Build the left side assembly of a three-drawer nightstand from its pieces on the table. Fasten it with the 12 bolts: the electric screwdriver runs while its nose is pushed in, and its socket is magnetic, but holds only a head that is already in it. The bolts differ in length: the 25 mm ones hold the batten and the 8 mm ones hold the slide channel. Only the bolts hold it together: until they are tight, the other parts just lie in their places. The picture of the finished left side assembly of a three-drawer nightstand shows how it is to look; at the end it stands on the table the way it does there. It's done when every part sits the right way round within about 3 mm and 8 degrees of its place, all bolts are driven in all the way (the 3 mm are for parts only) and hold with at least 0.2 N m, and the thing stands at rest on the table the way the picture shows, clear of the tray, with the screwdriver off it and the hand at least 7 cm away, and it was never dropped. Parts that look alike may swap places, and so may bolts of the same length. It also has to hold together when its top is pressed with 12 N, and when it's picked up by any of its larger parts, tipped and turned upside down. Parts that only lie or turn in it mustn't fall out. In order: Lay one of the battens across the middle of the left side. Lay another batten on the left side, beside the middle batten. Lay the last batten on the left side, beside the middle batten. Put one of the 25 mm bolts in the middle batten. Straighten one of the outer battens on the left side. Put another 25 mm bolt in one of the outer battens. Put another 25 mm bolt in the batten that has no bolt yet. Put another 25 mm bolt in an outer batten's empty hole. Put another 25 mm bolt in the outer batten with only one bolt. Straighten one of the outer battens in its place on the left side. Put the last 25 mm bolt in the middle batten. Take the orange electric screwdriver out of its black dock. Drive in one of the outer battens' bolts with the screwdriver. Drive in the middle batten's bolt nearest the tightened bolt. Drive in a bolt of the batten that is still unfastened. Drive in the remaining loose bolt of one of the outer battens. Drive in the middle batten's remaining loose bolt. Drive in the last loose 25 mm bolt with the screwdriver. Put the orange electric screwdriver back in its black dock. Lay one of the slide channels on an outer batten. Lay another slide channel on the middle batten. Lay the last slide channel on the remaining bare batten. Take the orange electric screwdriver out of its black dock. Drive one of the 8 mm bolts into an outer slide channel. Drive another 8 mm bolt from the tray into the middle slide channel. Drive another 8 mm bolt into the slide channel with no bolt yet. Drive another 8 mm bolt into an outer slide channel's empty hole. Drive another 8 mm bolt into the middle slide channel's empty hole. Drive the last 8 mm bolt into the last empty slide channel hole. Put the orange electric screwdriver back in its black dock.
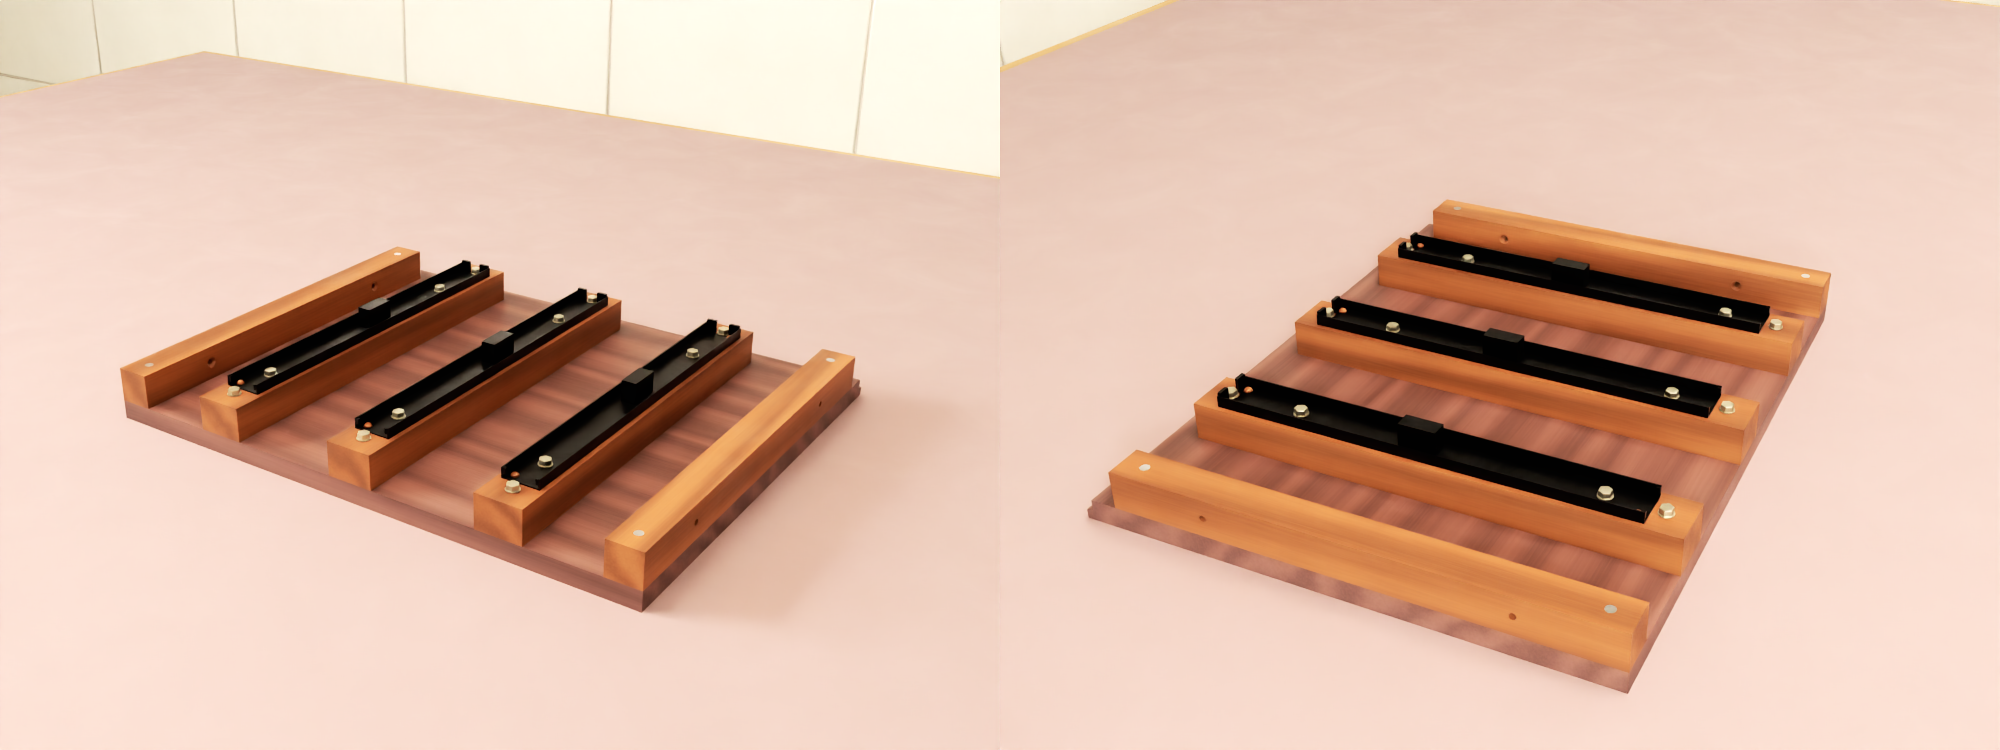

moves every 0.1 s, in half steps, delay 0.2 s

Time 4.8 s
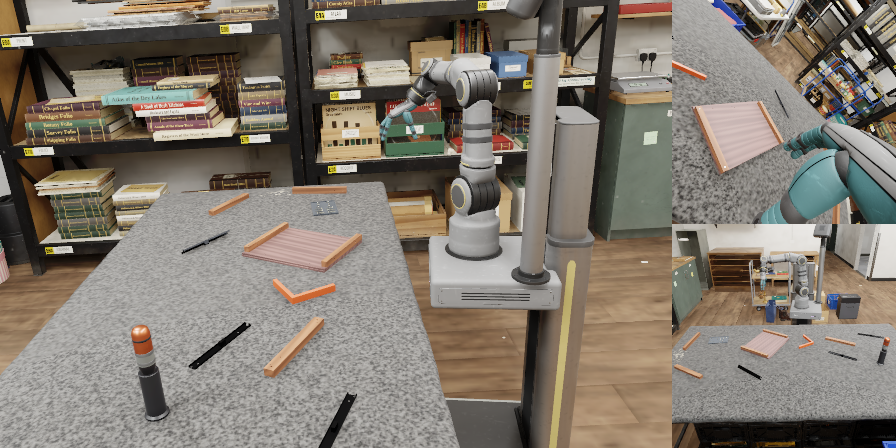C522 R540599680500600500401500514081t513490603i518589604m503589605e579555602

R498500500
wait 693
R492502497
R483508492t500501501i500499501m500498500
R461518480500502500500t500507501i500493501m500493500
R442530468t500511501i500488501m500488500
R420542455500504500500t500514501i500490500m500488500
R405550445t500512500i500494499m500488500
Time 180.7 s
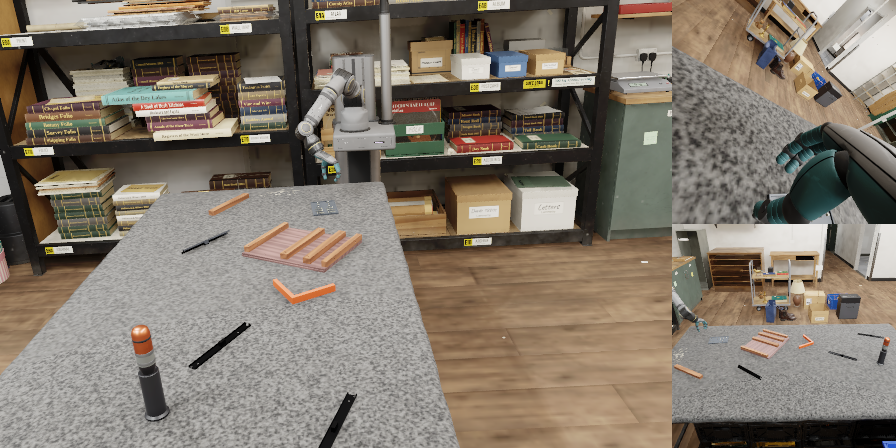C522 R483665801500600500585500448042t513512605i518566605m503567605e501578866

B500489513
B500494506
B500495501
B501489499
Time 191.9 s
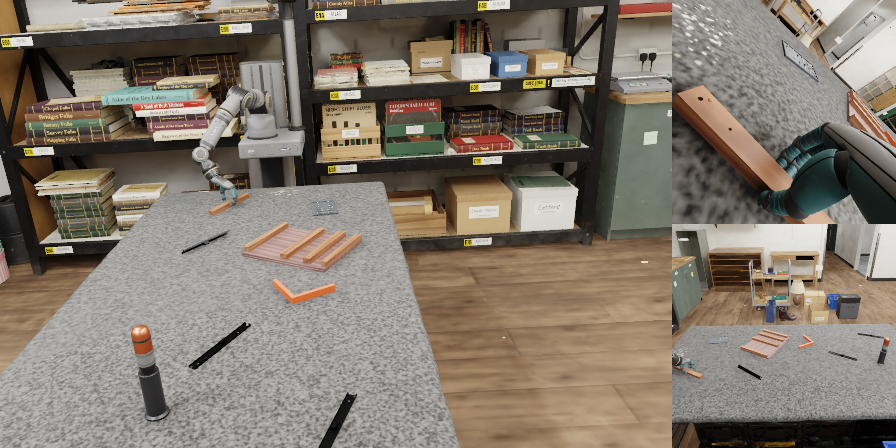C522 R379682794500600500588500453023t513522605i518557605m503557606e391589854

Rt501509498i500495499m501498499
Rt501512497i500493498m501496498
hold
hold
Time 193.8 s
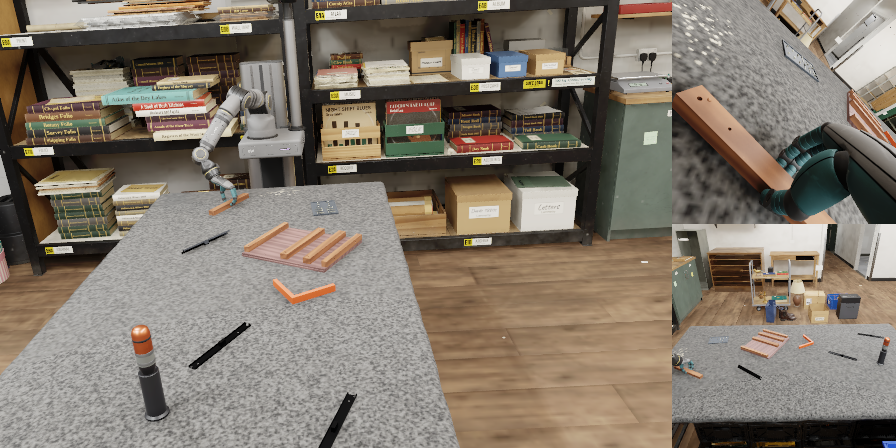C522 R379682794500600500588500453021t513523604i518556605m504557605e391589854

hold
hold
Rt500510497
hold
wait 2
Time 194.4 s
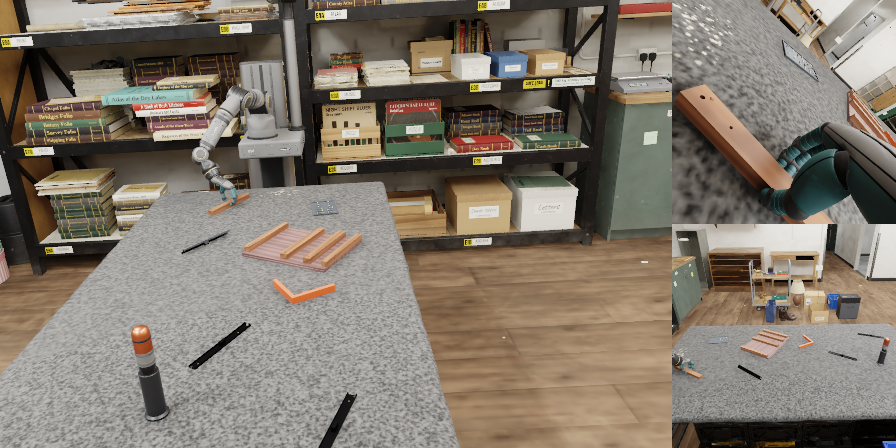C522 R379682794500600500588500453021t514523604i518556605m504557605e391589854

hold
hold
Rt501511498
hold
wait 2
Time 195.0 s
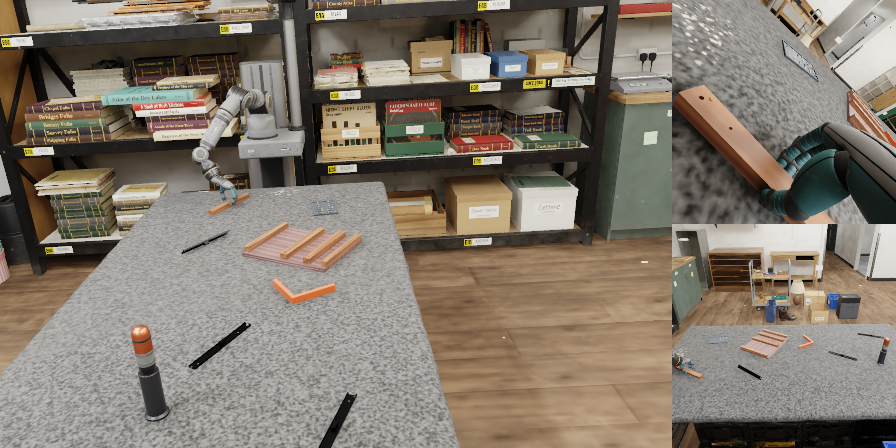C522 R379682794500600500588500453021t513523604i518556605m504557605e391589854

hold
hold
Rm499496499
hold
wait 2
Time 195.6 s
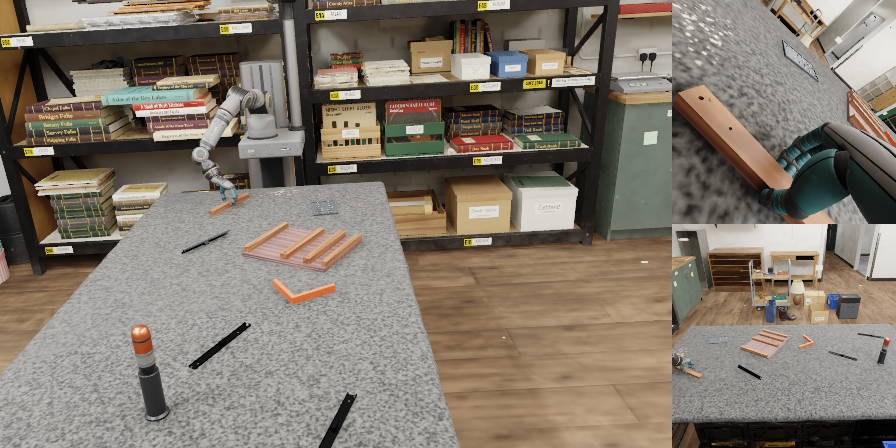C522 R379682794500600500588500453021t513523605i518556605m504557605e391589854

R500496500
R500490500
R500474500
R500454500
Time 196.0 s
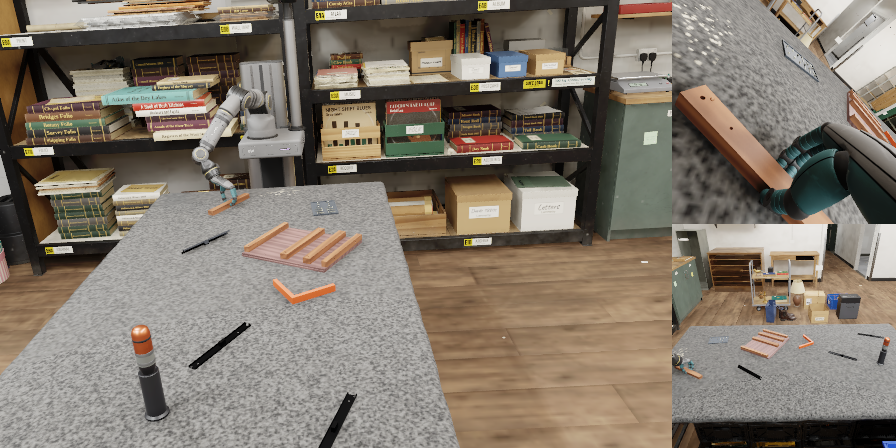C522 R379682794500600500588500453021t513523605i518556605m503556605e391589854

R502432500500502500500
R504416498500504498500
R513416490500510496500
R522426483497518492500t500511497m501497499
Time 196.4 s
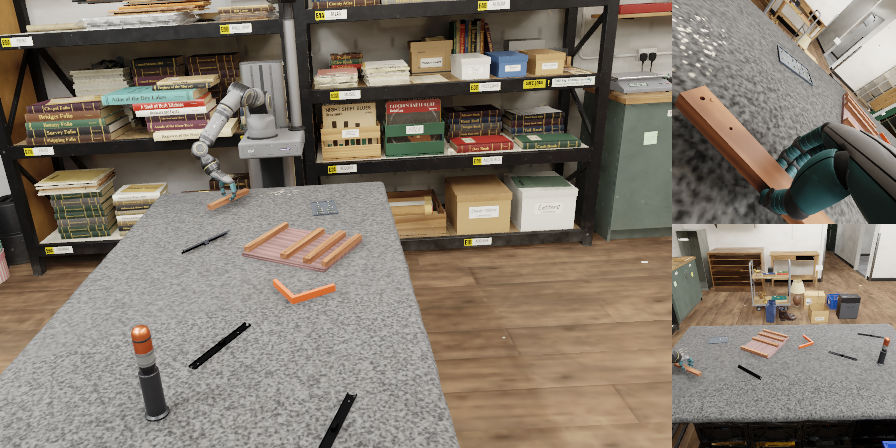C522 R379675793500600500588500452021t513523605i518556605m503556605e392585855

R537448476497528488500
R547464470496536484500
R555478467494542483500
R556484465492544483500
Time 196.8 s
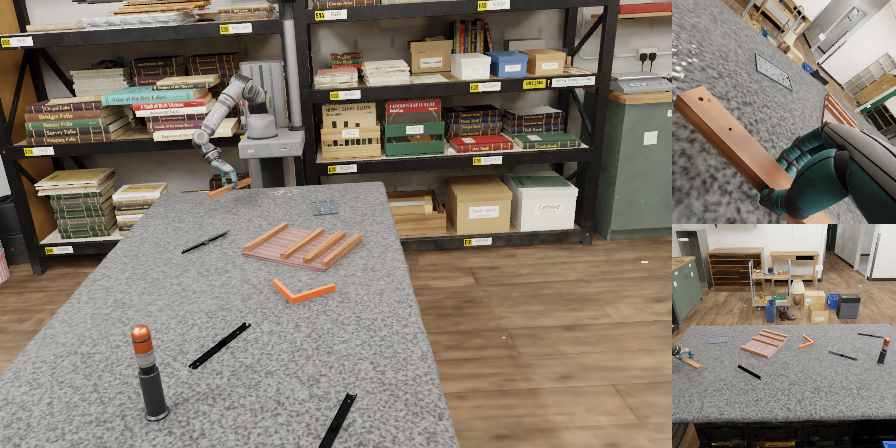C522 R383664791504600498582496443021t513523605i518556605m503557605e394577858

R559488467490546483500m500496499
R559488467490546483500
R559490467490546483500
R557490467488546485500
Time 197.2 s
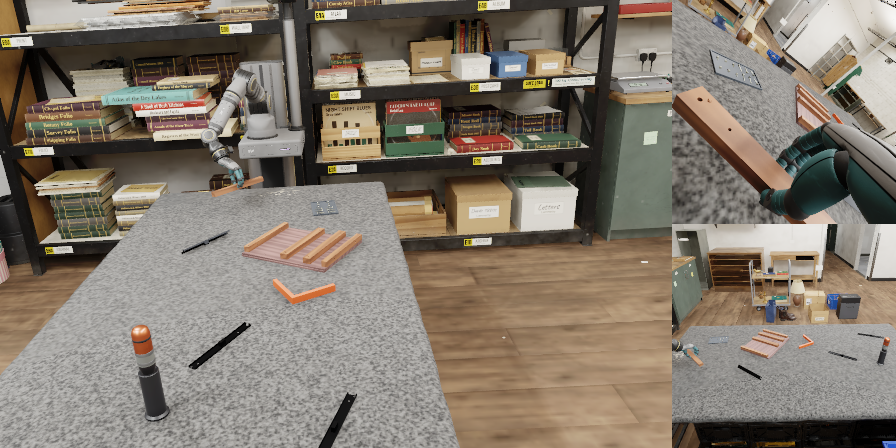C522 R392662785512599492566486426021t513523605i518556605m503557605e398572860

R557492467491546489500
R553494472493546493500
R552498476498546496500t501511497
R548502480502546500500
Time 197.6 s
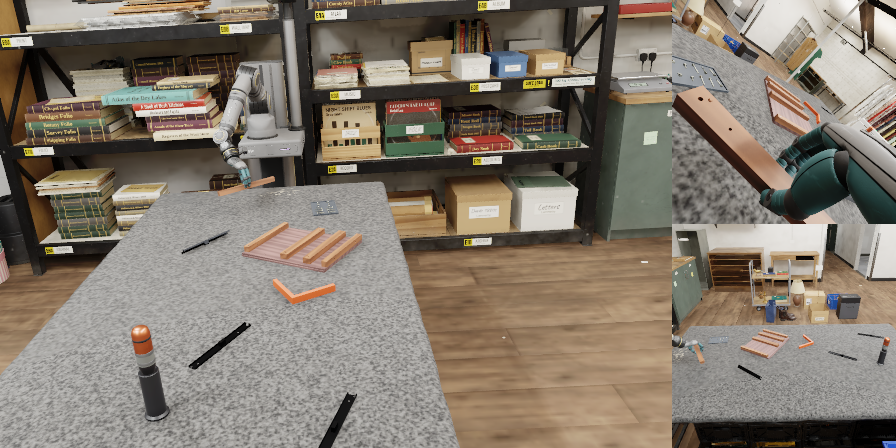C522 R401660780517597483544477413021t513523605i518556605m503557605e401568862

R549504484506546503500
R547508487511546507500
R547510488513548507500
R545510487513548507500
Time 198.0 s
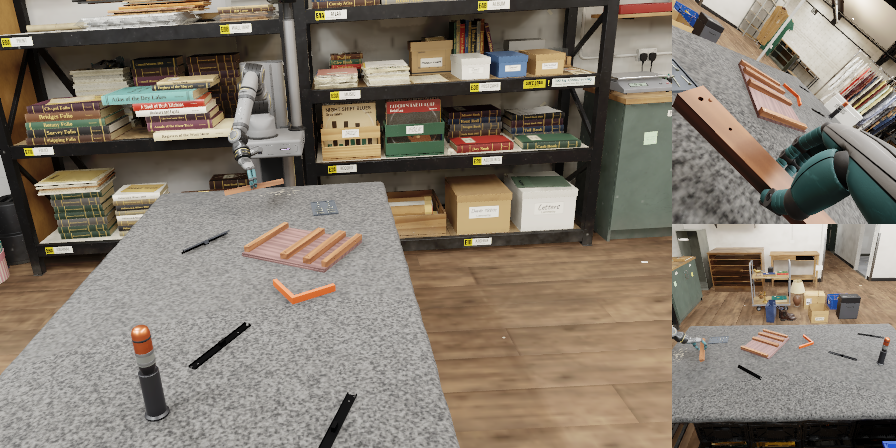C522 R409661777512597480521478405021t513523605i518556605m503557605e407566863

R543510487515548506500
R541508487515546504500
R543506487515546504500
R543506489514546502500
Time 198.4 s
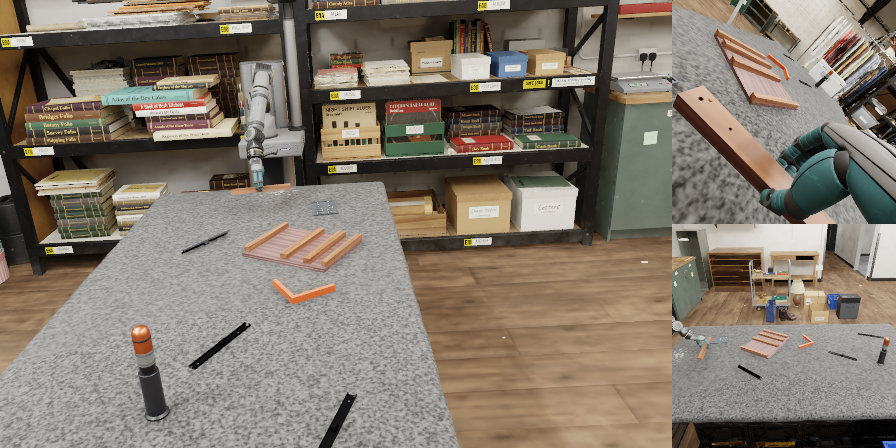C522 R416662775504599486496486401021t513523605i518556605m503557605e417567864

R543508489514548502500
R541510489514546500500
R539508489514544500500
R533508492512538499500
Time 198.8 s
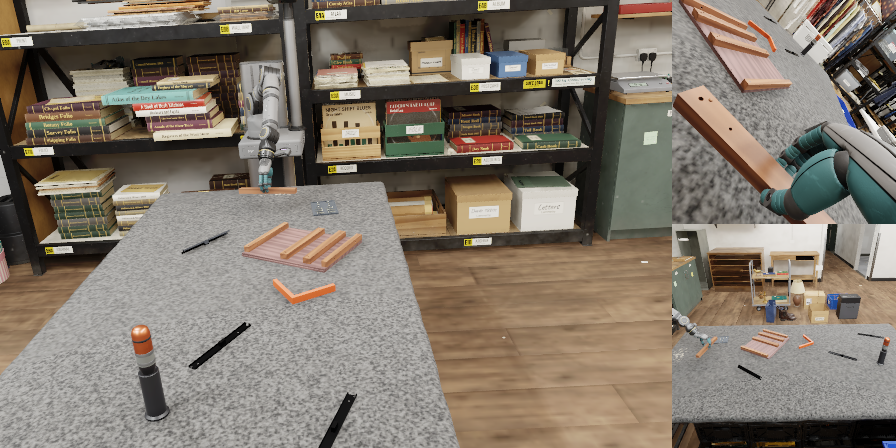C522 R422664773500600493471494405021t513523604i518556605m503557605e424571864

R525504493510528499500
R516502496506520499500
R508500497
hold
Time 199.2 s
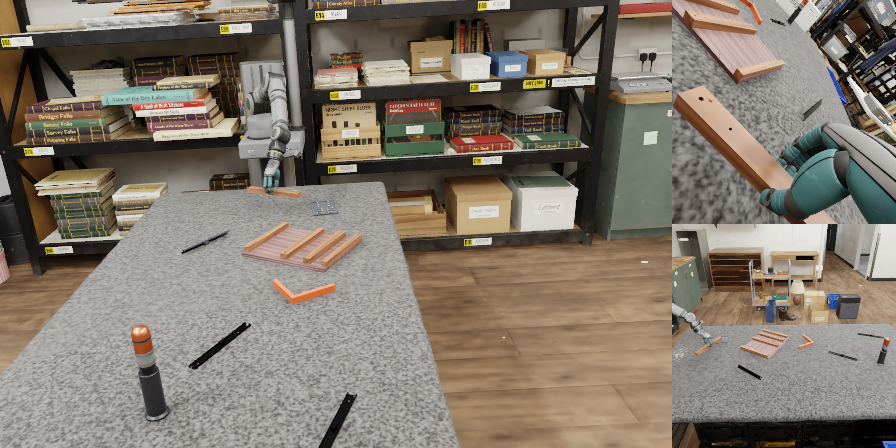C522 R428665772500600500453500412021t513523604i518556605m503557605e428577863

hold
Rt502510497
hold
hold
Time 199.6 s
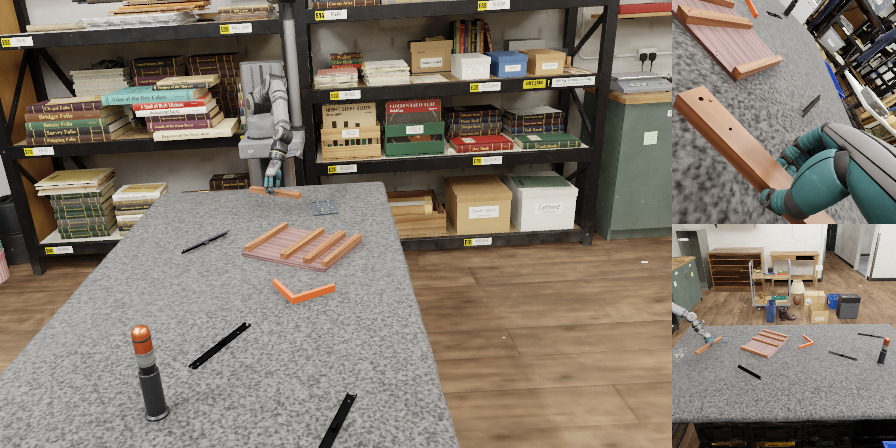C522 R428665772500600501450501414021t513523604i518556605m503557605e429578862

Rt501510498
Rt500510498
hold
hold
